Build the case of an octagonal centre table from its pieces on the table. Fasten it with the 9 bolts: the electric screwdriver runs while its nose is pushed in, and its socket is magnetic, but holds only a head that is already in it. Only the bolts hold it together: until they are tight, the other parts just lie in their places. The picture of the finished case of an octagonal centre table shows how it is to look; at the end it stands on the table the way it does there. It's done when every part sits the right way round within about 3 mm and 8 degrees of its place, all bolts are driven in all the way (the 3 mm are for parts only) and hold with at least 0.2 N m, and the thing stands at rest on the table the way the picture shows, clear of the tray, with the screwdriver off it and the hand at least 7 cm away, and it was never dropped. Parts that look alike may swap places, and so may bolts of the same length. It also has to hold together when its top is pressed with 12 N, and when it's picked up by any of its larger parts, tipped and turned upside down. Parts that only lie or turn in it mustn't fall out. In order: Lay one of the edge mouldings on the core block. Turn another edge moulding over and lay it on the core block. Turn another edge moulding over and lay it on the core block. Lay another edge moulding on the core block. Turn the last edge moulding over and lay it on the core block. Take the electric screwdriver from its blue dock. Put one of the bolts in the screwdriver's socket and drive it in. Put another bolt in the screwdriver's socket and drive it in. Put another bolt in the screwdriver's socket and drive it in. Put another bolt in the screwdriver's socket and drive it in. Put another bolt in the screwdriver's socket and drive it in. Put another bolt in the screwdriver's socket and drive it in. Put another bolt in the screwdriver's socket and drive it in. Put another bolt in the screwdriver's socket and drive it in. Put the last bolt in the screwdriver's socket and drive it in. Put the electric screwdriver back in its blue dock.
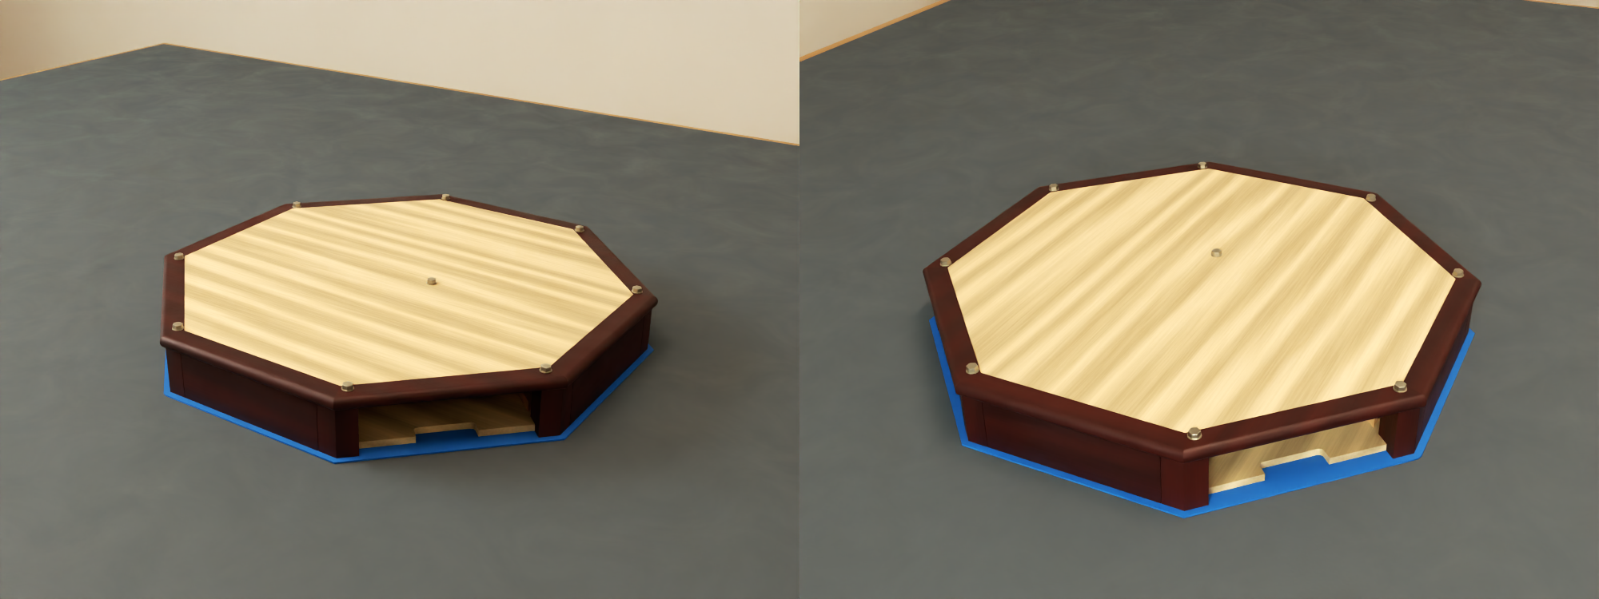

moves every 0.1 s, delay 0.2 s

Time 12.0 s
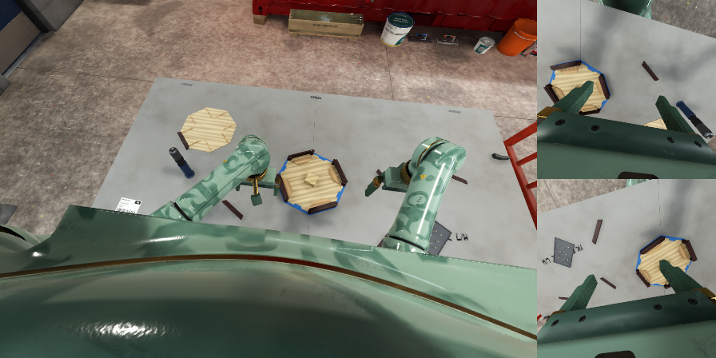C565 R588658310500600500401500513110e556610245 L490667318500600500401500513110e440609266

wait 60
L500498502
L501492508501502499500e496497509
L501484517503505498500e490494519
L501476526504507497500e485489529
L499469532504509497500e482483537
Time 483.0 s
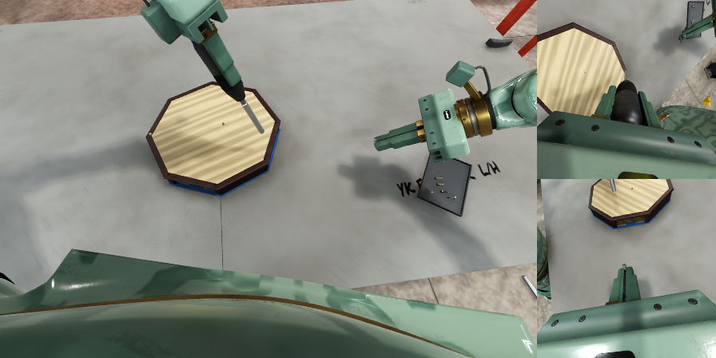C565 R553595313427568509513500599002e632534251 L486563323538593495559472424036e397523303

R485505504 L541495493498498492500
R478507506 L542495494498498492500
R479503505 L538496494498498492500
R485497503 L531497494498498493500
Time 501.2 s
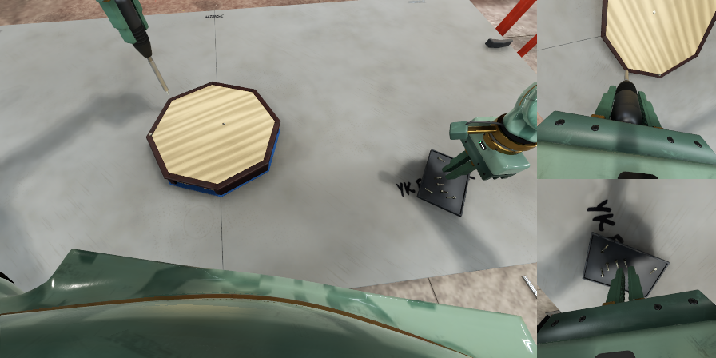C565 R603616308500600500491500600008e633531249 L434570361500600501471501404036e394516300

L502506499
L501503499
hold
L500499499
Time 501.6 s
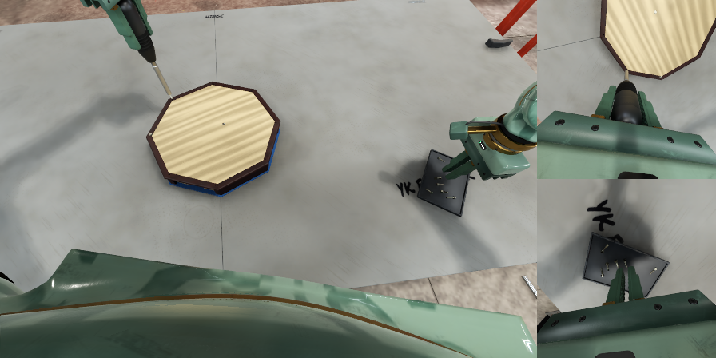C565 R603616308500600500491500600008e633531249 L435573361500600501471501404036e394517300

hold
L500499499
L500499499
L500500499
L500500499
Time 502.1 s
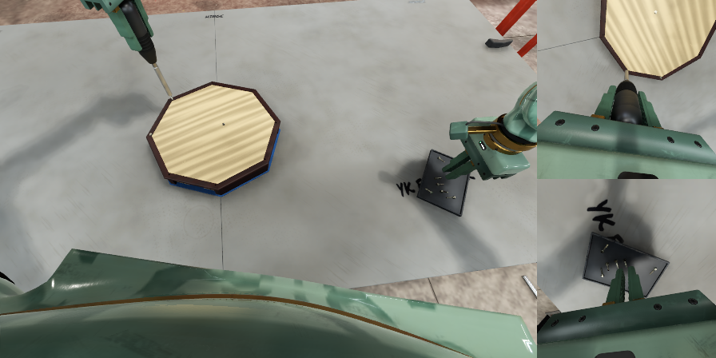C565 R603616308500600500491500600008e633531249 L435574361500600501471501404036e394517300

L500500499
L500500499
hold
hold
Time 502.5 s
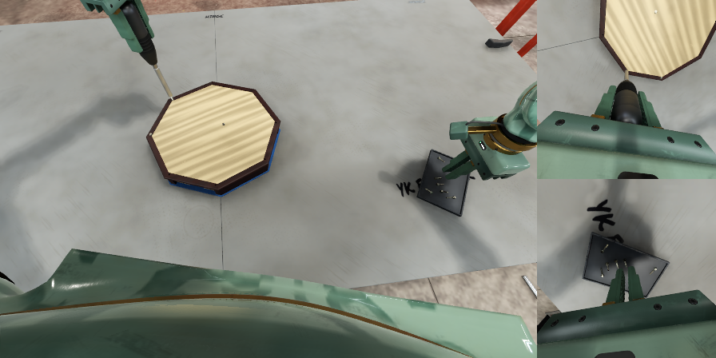C565 R603616308500600500491500600008e633531249 L435575361500600501471501404036e394518300

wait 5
R500503500 L500499500
R500510499 L500500499
R500512499 L500501499
R500510499501499500500e500509500 L500501499
